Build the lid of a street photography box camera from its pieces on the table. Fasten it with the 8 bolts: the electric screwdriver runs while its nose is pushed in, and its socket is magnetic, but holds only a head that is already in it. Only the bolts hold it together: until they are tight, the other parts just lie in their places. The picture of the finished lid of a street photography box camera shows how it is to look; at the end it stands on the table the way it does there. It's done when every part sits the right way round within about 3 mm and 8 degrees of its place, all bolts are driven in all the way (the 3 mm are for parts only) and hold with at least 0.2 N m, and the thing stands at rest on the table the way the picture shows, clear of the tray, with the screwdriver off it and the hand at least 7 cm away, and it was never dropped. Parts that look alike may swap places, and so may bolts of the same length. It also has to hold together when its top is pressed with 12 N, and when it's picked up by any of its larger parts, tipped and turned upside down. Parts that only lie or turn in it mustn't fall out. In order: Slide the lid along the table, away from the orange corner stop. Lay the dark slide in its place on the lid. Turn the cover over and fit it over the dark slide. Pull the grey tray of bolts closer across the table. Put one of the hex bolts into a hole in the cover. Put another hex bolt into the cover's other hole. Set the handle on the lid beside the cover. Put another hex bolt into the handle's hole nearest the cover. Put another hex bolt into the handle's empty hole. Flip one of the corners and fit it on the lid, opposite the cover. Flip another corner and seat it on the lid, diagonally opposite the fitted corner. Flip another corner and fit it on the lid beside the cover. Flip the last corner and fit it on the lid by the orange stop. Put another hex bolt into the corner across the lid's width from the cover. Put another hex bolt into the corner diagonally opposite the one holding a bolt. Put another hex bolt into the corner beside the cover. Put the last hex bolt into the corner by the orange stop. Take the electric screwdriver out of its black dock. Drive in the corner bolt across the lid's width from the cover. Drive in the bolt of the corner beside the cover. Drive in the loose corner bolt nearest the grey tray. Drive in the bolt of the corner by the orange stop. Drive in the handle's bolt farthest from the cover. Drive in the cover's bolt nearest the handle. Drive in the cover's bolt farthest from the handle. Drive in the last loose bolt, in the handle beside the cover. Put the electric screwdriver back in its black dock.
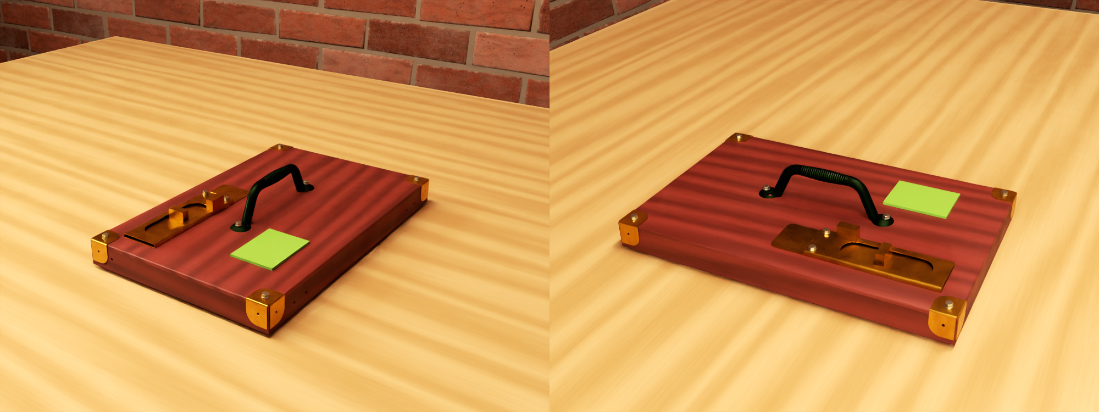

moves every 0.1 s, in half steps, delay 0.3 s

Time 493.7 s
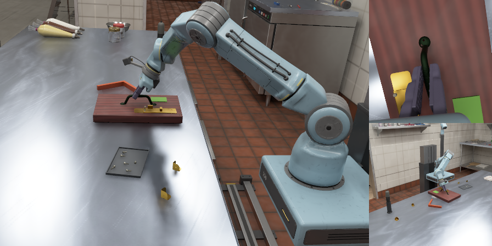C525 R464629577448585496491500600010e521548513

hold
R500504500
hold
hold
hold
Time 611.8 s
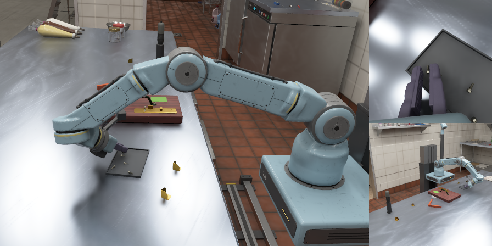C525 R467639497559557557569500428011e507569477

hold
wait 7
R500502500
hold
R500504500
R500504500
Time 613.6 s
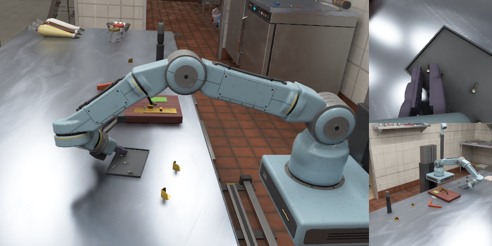C525 R467641497559557557569500428011e506571478

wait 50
R500500500500500500489
hold
hold
hold
hold
hold
hold
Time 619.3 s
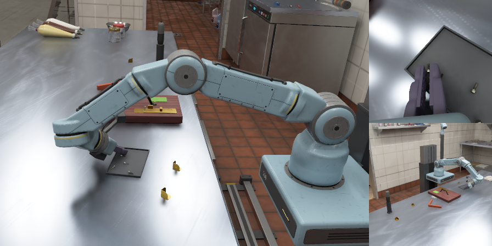C525 R467641497559557557569500428006e506570478

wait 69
R500496500
R500482500
R500468503499504502500
R499458504497510503500
R499456507493518505500
R497460513492526509500
R495466519491532511500
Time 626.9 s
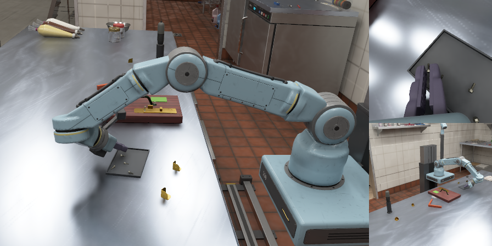C525 R467637497559558556568500427006e507568478

R495472522491534511500
R495472525493534512500
R496476527493534515500
R494482529495534516500
R493482531496534515500
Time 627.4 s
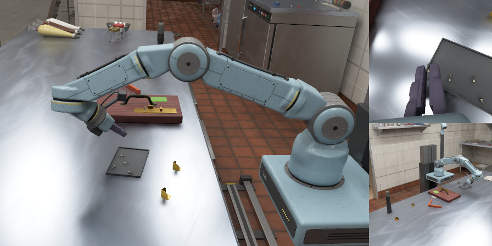C525 R466627501566566536549500413006e508564485

R493484531496532515500
R493486533497534516500
R493486533499534514500
R495488532499532514500
R495488532500534516500
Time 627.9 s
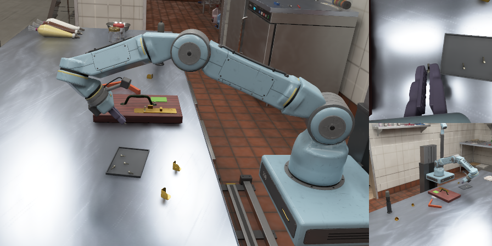C525 R464622509563577512519500402006e511561496

R495488532500534516500e520482545
R493490533502534517500
R494488536503534515500
R493488533504534514500
R493490533506532515500
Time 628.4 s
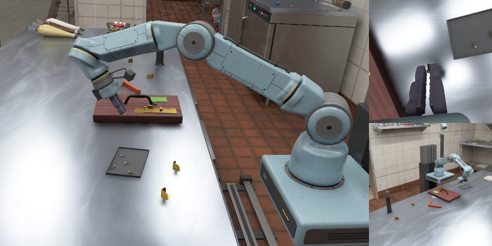C525 R463618518552585493486500401006e515557508

R493490533506532515500
R493492533507534513500
R492496535507534513500
R495496535510532513500
R494496536510534513500
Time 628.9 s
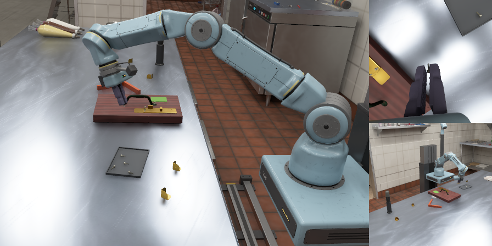C525 R461615528535592483456500410006e520551516

R492496535511534512500
R494500536511534512500
R495498535512534510500
R494496536512534510500
R492500535512532507500
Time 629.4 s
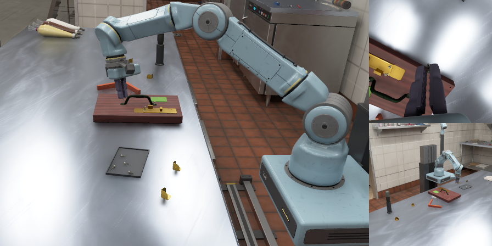C525 R459614537518597482429500429006e525546520

R493500533512532507500
R492498532515534507500
R492500532515534507500
R492504535515532504500
R492504535515534504500
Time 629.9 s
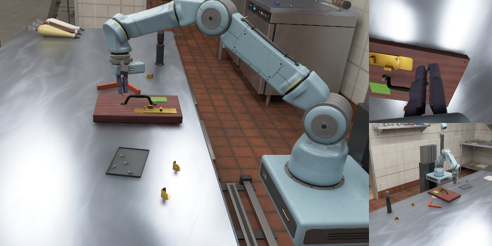C525 R458614547505599490411500455006e528543521

R493506533516534503500
R493506533516534503500
R493506533516532503500
R495508532516532500500
R493510531517534498500
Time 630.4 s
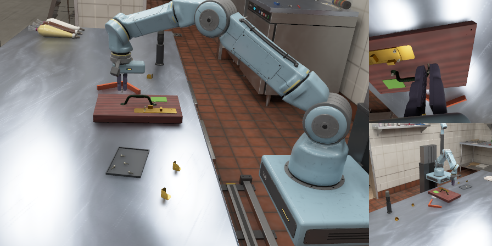C525 R456615556500600504401500486006e526543519

R492510529515534497500
R496510530515534497500
R496514530515532497500
R494518529514532496500
R494522529515534494500
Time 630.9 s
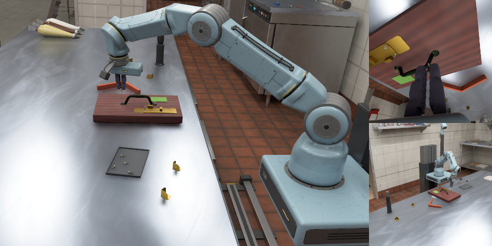C525 R454617565504598518402501518006e521550516

R495524525515534494500
R495526519513532493500
R497530516512530492500
R497534510508524494500
R499536504505512497500
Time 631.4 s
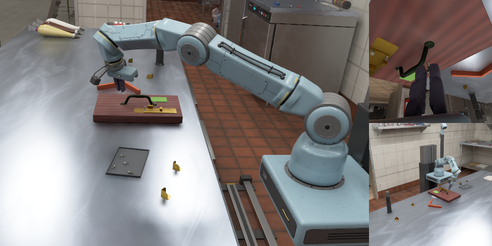C525 R453622573516595529412500548006e515564517

R500532503
R500516500500500500500
hold
hold
hold
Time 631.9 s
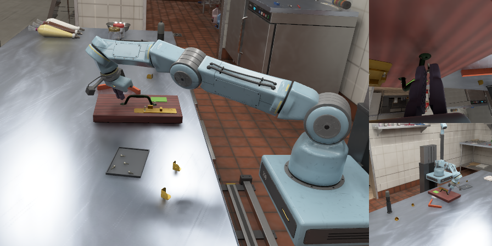C525 R452631575526591532422500563006e512582521

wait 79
R500502497
R499504494499500502500
hold
R500500497
R500502500
